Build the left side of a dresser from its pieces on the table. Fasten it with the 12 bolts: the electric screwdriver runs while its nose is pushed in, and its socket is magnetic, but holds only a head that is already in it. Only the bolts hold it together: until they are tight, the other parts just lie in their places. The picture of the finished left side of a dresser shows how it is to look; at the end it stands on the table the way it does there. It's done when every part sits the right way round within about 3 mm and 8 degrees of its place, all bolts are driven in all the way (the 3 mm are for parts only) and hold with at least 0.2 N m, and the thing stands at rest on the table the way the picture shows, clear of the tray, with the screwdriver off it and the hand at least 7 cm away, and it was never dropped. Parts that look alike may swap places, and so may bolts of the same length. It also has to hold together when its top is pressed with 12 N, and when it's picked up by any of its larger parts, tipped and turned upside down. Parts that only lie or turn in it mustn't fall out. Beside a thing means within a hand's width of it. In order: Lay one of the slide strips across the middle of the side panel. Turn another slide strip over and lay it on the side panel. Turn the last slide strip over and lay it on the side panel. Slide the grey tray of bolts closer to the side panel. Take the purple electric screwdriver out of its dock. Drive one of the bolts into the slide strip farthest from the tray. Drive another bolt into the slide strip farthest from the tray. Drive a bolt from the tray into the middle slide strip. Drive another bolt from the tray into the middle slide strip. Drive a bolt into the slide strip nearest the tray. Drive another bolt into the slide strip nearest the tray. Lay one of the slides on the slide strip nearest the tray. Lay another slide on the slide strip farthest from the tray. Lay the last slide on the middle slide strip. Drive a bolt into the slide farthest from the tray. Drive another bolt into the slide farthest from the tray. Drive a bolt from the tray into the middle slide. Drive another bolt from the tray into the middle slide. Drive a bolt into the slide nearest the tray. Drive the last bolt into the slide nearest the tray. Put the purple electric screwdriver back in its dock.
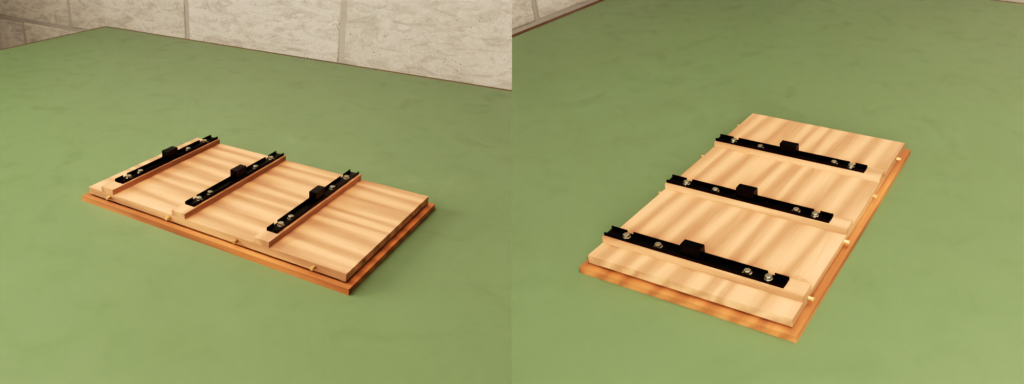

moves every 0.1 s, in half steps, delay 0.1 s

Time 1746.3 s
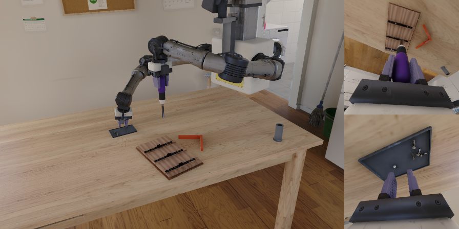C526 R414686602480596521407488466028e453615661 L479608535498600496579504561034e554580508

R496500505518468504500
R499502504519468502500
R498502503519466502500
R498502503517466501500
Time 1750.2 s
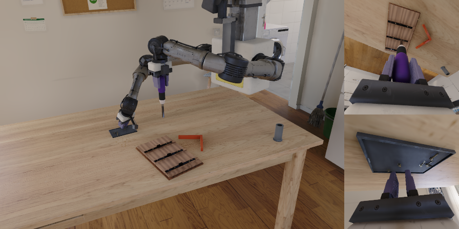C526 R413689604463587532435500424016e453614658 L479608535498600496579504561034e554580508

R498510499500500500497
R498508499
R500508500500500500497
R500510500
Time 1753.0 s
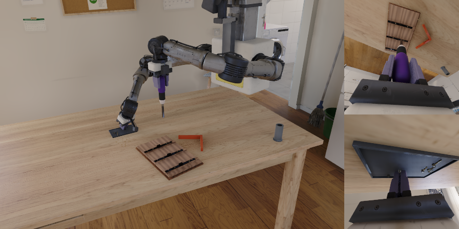C526 R413691604463587532435500424002e454615657 L479608535498600496579504561034e554580508

R500480503
R500472500
R500466497
R498474499
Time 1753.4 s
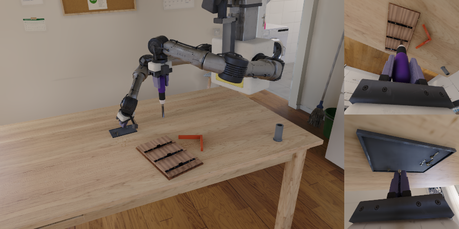C526 R413685604463587532435500424002e453612659 L479608535498600496579504561034e554580508

R500488500
hold
hold
hold
hold
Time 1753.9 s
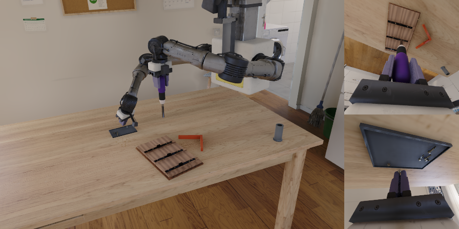C526 R413684604463587532435500424002e453611659 L479608535498600496579504561034e554580508

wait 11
R500496500 L498498503
R500492500497500500500 L495498509
R505490496493500499500 L493496522
R512488491486502499500 L489496537
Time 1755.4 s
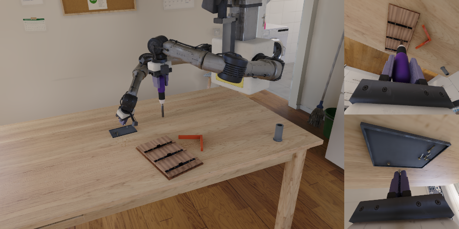C526 R413683603463588530435499424002e453611661 L478608537498600496579504561034e552580509

R521486486477502500500 L486496547
R528486481469504501500 L485496549
R533490477463504502500 L485496542
R534490476462504501500 L491496528
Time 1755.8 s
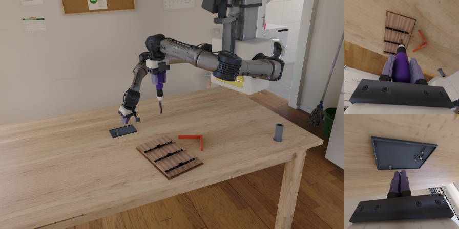C526 R419680600463592511434482427002e452610668 L475608547498600496579504561034e547580515

R534490476462504501500 L498496516
R535488474462504501500e502502537 L499498507
R536488473460504502500
R535488474460506502500
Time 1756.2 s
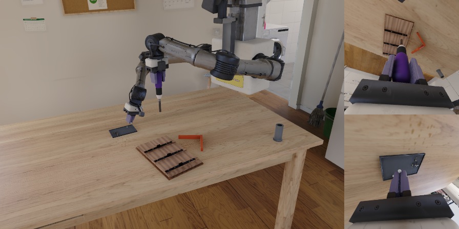C526 R427678594462591486432462438002e453611677 L475608549498600496579504561034e547580516

R534490476462504501500
R534488476462504501500
R534488476462504501500
R534486476460504502500
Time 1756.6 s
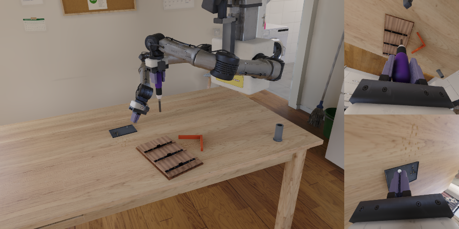C526 R434676589460583462430445454002e454615684 L475608549498600496579504561034e547580516

R534486476460504502500
R531486476460504502500
R531484476462504501500
R534482479462504501500
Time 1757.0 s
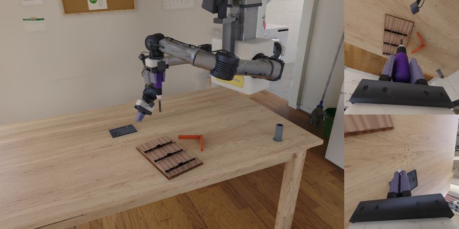C526 R441673584458569441429434474002e456622689 L475608549498600496579504561034e547580516

R536484477460504502500
R536486477460504502500
R536486477460504502500e516546505
R534484479460506502500
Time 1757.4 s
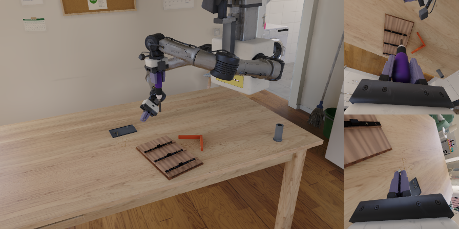C526 R449670579455549425430429496002e459631691 L475608549498600496579504561034e547580516

R533482480460506502500
R536482480462504503500
R536482480462504503500
R533484480460504502500
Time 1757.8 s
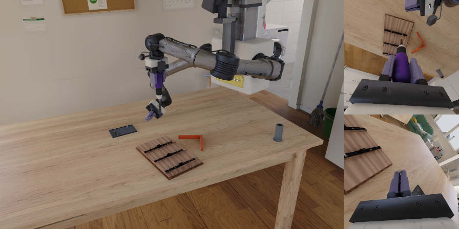C526 R457667574451525416431430519002e464644691 L475608549498600496579504561034e547580516

R533484480460504502500
R533484480460506502500
R529484482463506502514e534556483
R527486485469504501506
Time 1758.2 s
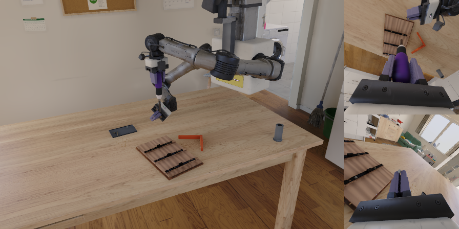C526 R464664570448500415433438541002e472657688 L475608549498600496579504561034e547580516

R520488490476502502500
R515492494482502501500
R508494496489502501500
hold
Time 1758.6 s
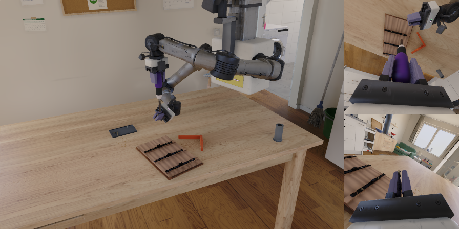C526 R467662568447488416434444550006e476663686 L475608549498600496579504561034e547580516

hold
hold
hold
hold
hold
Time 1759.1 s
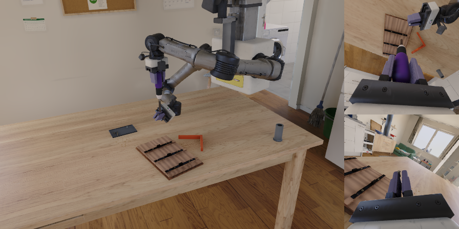C526 R467662568447488416434444550006e476663686 L475608549498600496579504561034e547580516

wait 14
R500500500500500500494
R501500498500500497500 L499498504
R501502498498500493500 L497500510
R501502498493498487500 L494504524
R503504500490498480500 L491510538
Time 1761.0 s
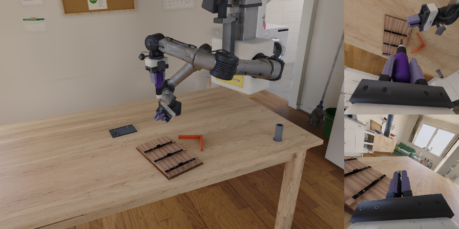C526 R468662568446488416431449551002e477664686 L474608551498600496579504561034e545580517

R503504500488498473500 L488512551
R504502498487498467500 L486510557e476498534
R505502496484498465500 L487508553
R505502496484498465500e508508496 L488508541
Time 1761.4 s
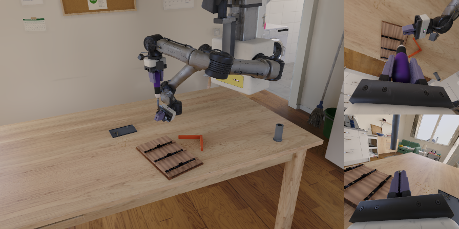C526 R469663567445493417421472554002e479667686 L471611563498600496579504561034e541580524

R505504496486498466500 L493508525
R504502495486498469500 L496504512
R505504496488498473500
R504504498492498481500
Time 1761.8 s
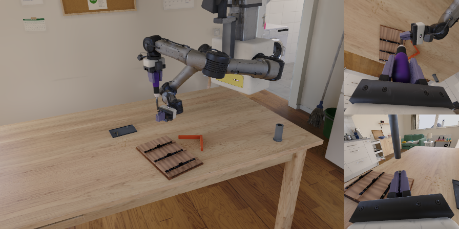C526 R470664566445497416416496555002e481669685 L470612566498600496579504561034e539581526

R500502500496498489500
hold
hold
hold
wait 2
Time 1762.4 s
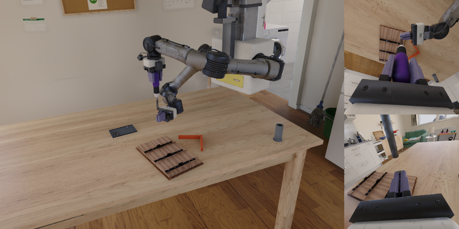C526 R471664566446498416416501554002e482669685 L470612566498600496579504561034e539581526

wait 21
L500500500
L498506499
L500512497
L500516497
L500518497
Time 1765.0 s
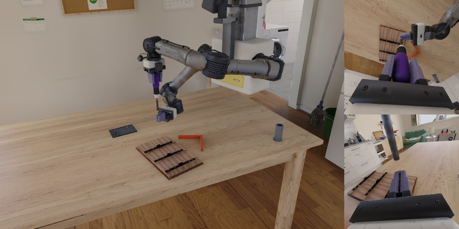C526 R471664566446498416416501554002e482669685 L470614566498600496579504561034e539582525

L500516497
L501514498
L500512500
L499510502
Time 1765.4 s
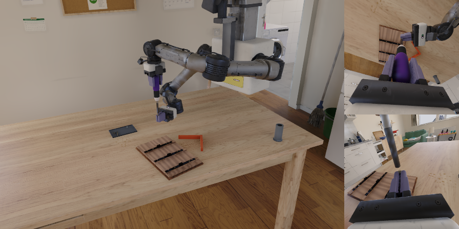C526 R471664566446498416416501554002e482669685 L471618566498600496579504561034e539584524

L499508502
L500506500
L498506499
L500508497
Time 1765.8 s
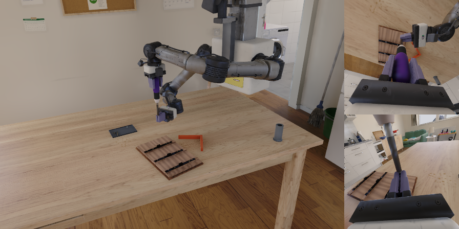C526 R471664566446498416416501554002e482669685 L470620566498600496579504561034e539585524

L498510499
R500494500 L498512499
R500494500497500500500
hold
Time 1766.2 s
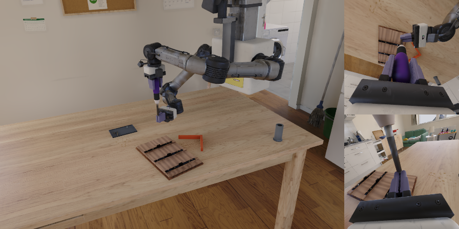C526 R471664567446499416416502554001e482669685 L470621566498600496579504561034e539586524

hold
L501504498
L500498500
L500494500
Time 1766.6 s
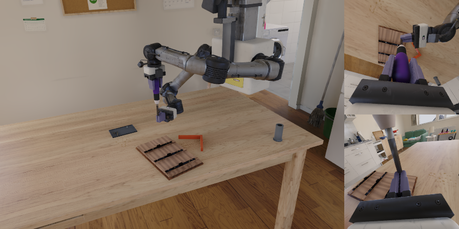C526 R471664566446498416416502554002e482669685 L470621566498600496579504561034e539586524

hold
hold
hold
hold
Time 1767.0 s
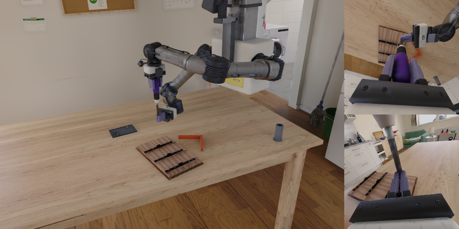C526 R471664566446498416416502554001e482669685 L470620566498600496579504561034e539586524

hold
hold
hold
hold
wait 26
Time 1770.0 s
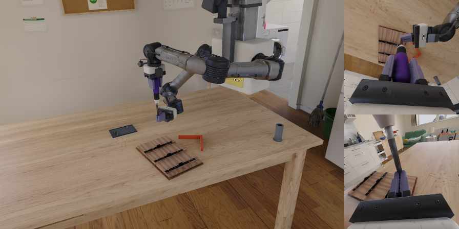C526 R471664566446498416416502554001e482669685 L470620566498600496579504561034e539586524

hold
hold
R500498500500500500514
R500498500500500500512 L501496498
L500494500
L500496500
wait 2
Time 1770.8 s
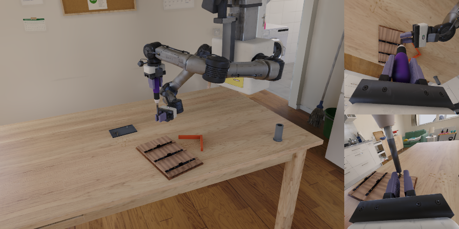C526 R471664566446498416416502554013e482669685 L470620566498600496579504561034e539585524

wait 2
L498494499
L498490499
L498484499
L500478497
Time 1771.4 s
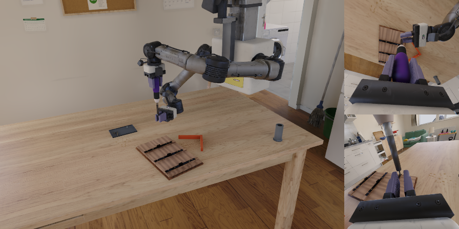C526 R471664566446498416416502554013e482669685 L470618565498600496579504561034e539585524

L501478486e508482496
L505484468
R497500500502500501515 L509496449
R496502502506498499500 L511512430
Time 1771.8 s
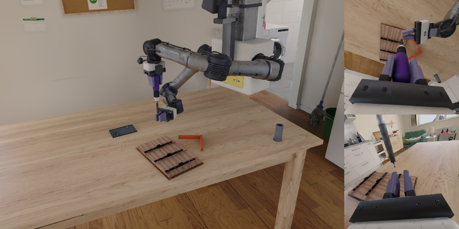C526 R470664567446498416416501554013e482669685 L471616559498600496579504561034e542583521

R491504505513496500500 L515526418
R481506511520496500500 L519532414
R475512516528494499500 L518534412e540518452
R472516519534490499500 L517534409
